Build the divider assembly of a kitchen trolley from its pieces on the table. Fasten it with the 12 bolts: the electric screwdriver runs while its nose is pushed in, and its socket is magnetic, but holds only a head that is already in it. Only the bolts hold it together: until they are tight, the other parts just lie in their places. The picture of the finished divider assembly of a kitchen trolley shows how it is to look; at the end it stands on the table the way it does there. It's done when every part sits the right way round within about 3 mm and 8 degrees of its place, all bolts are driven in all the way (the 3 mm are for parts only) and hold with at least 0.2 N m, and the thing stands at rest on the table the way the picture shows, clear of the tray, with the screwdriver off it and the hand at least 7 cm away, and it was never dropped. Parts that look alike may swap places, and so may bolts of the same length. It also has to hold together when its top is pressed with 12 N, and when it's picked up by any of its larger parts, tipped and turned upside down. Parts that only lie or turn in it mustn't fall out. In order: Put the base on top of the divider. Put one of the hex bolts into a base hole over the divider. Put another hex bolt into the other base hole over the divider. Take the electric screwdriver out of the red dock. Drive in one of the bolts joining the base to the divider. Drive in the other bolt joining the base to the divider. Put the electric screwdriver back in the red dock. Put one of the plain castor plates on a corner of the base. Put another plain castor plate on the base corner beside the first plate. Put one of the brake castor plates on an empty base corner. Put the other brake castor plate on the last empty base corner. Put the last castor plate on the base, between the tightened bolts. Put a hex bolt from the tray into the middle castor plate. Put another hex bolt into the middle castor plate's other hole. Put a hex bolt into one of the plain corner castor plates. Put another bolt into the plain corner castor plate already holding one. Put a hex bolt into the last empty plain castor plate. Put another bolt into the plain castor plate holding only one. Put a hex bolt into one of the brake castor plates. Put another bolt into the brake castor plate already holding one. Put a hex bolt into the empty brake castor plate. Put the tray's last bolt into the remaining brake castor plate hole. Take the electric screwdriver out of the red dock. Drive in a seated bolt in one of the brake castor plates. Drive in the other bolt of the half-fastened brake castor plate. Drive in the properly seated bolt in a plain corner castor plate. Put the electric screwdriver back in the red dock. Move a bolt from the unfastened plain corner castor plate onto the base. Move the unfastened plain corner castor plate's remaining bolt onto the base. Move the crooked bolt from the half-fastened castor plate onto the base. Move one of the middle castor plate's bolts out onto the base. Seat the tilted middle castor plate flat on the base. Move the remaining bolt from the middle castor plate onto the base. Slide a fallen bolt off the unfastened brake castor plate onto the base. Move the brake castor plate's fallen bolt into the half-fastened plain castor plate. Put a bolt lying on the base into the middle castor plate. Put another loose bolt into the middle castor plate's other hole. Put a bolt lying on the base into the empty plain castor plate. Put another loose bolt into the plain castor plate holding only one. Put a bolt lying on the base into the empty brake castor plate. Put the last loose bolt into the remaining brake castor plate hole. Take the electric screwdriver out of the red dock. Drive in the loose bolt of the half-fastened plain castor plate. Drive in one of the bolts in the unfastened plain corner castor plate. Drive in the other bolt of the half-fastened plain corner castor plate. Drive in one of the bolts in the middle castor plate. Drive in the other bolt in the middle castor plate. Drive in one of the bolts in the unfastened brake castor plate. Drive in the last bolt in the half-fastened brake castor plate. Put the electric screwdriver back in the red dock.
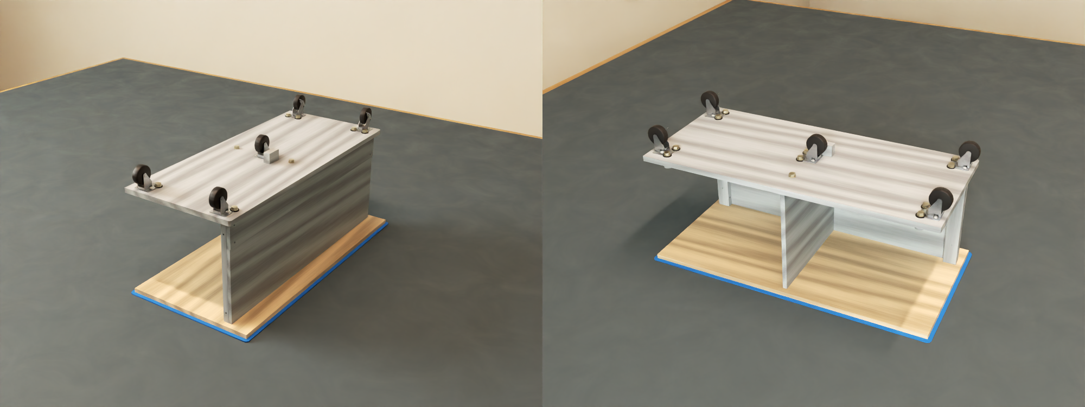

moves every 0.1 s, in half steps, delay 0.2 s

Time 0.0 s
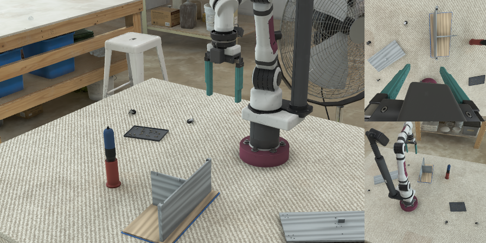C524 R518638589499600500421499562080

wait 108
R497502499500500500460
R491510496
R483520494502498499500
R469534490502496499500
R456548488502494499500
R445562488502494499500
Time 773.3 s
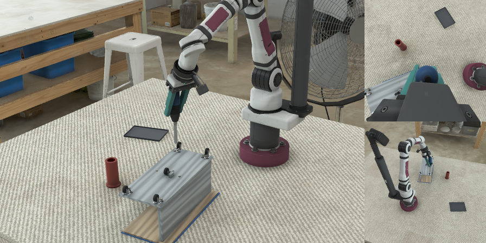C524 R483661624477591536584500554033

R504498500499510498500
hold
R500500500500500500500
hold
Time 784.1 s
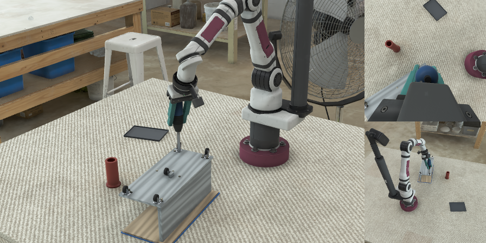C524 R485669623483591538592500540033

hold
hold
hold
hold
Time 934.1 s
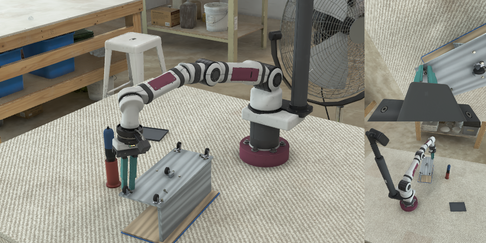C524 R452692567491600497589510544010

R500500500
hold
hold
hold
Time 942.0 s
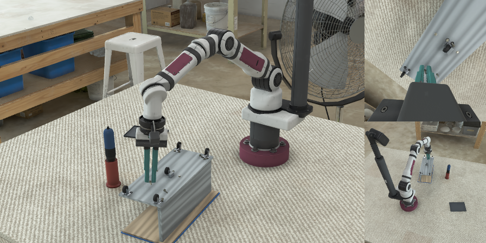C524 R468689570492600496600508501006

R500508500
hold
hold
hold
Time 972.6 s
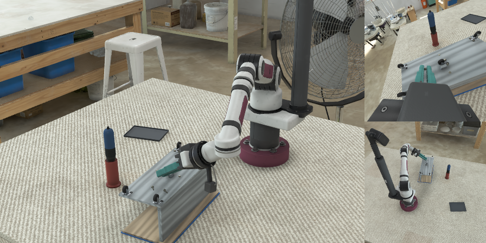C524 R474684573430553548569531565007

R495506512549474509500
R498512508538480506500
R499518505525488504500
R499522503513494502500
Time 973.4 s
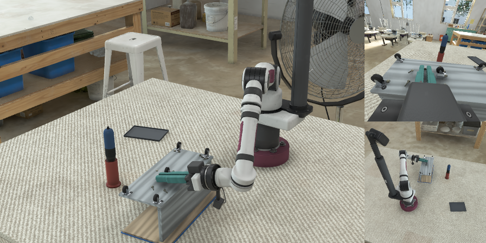C524 R472689576414523546547499588007

hold
hold
hold
hold
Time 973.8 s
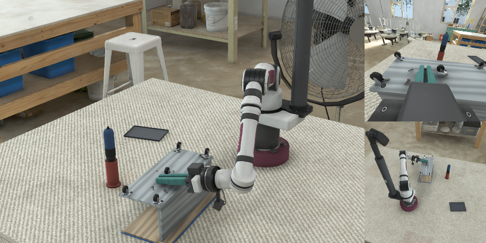C524 R472690576414523546547499588007

hold
hold
hold
hold
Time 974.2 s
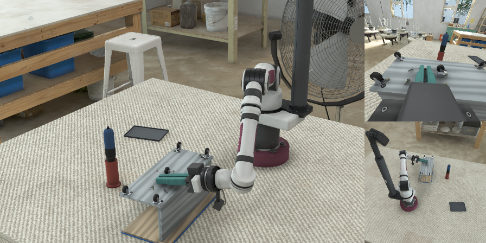C524 R472690576414524546547499588007

hold
hold
hold
hold
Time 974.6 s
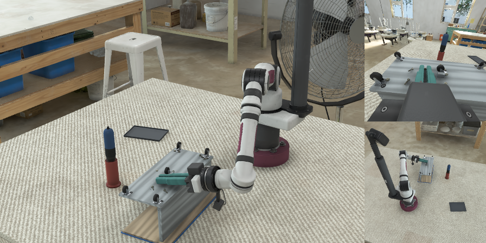C524 R472690576415524546547499588007

hold
hold
hold
hold
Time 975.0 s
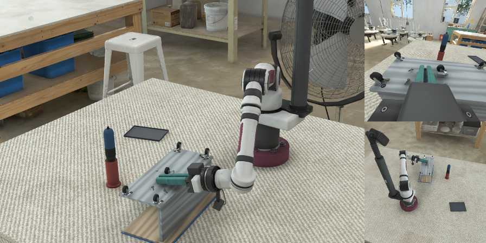C524 R472690576415524546547499588007

hold
hold
hold
hold
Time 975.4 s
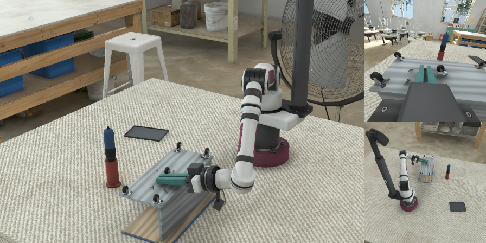C524 R472690576415524546547499588007

hold
hold
hold
hold
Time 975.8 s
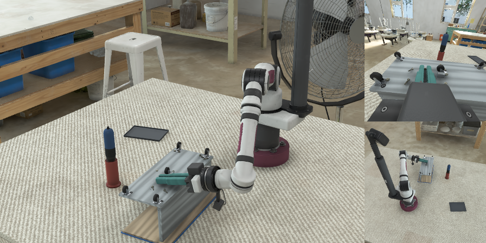C524 R472690576415524546547499588007

hold
hold
hold
hold
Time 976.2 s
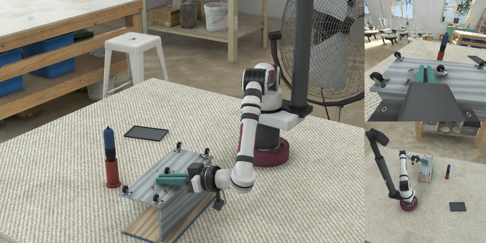C524 R472690576415524546547499588007

hold
hold
hold
hold
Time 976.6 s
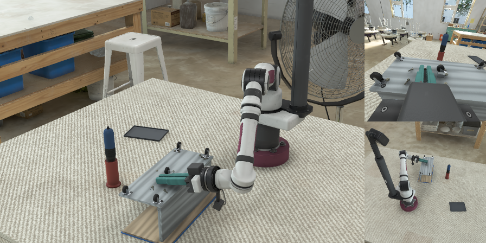C524 R472690576415524546547499588007

hold
hold
hold
hold
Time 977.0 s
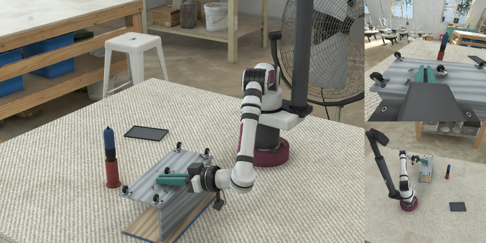C524 R472690576415524546547499588007

hold
hold
hold
hold
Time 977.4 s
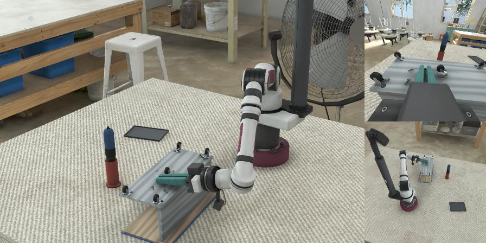C524 R472690576415524546547499588007

hold
hold
hold
hold
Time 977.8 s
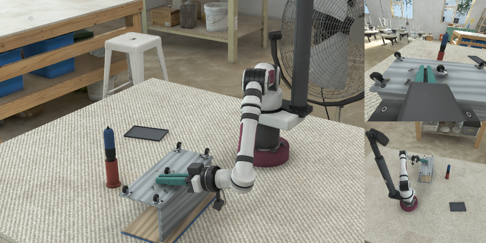C524 R472690576415524546547499588007

hold
hold
hold
hold
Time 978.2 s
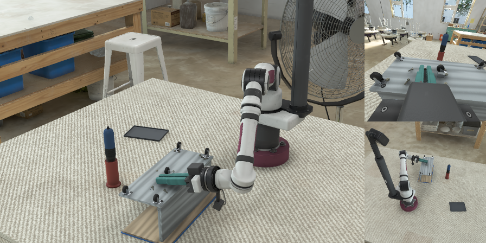C524 R472690576415524546547499588007

hold
hold
hold
hold
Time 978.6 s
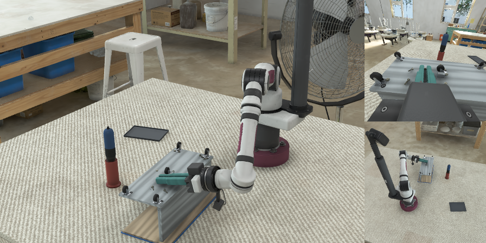C524 R472690576415524546547499588007

hold
hold
hold
hold
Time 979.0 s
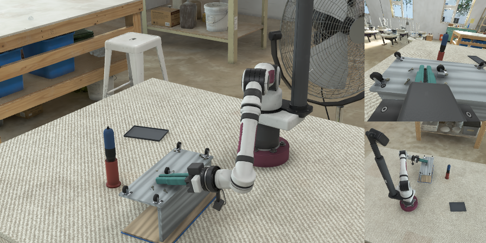C524 R472690576415524546547499588007

R500500500500500500506
hold
hold
R500498500
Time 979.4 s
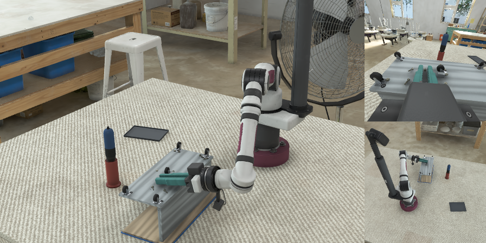C524 R472690576415524546547499588013

R500496500
R500490500
R500486500501500497537
R501482502503500489500
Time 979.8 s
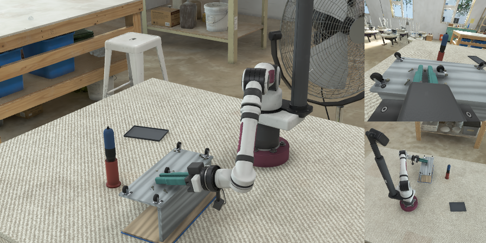C524 R472689576415524546547499588013

R502480503504500479500
R503484505505498465500
R505488509507496452500
R506490510505494444500
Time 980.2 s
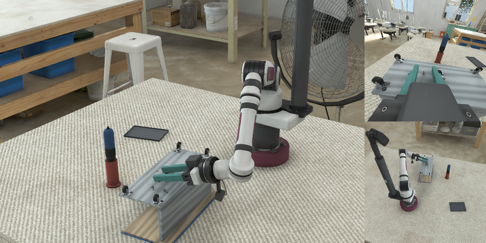C524 R472685577417532546546492588042

R508490509502490439500
R509492511500488436500
R509494511498484437500
R510494513495482439500
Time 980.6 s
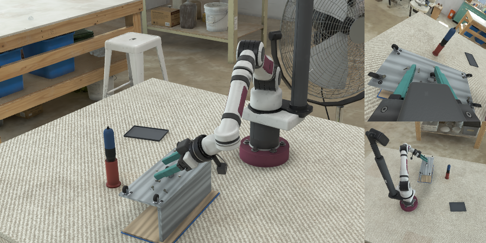C524 R474683579434561544533471590050

R512496514491480441500
R513496515488476440500
R513498515485474442500
R514498517481474444500
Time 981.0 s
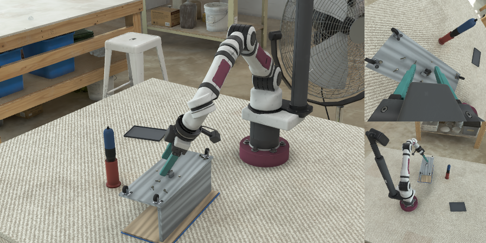C524 R476683582462586533505466594050

R515500519478474446500
R513500518477476453500
R509502516478478462500
R506502510482484473500
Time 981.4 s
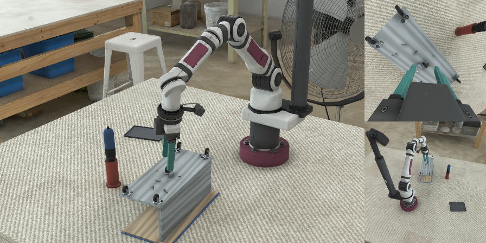C524 R479683585495599516475483595050

R504502507487490482500
R503502505
R501502502498498497500
hold
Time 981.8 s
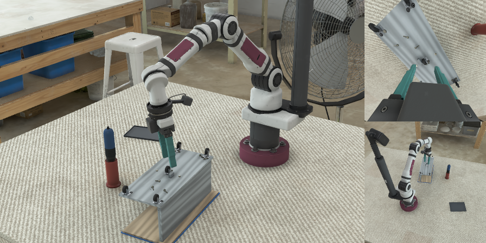C524 R480683587512599505463499593050

R500500500
hold
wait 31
R500500500500496500500
R500500500498488501500
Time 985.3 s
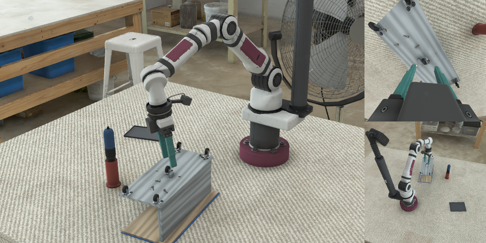C524 R480683587512599505463500593050

R500500500498476501500
R498500501497464502500
R497502499498452504500
R497502499498444504500
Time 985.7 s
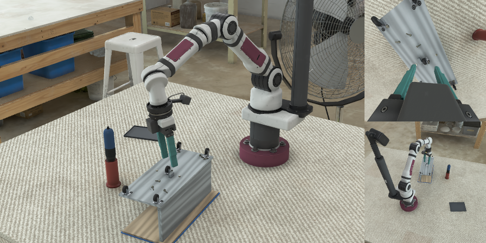C524 R480683587511599506451500587050

R498500501498438504500
R498500501498436504500
R498502501499438503500
R498502501501438502500
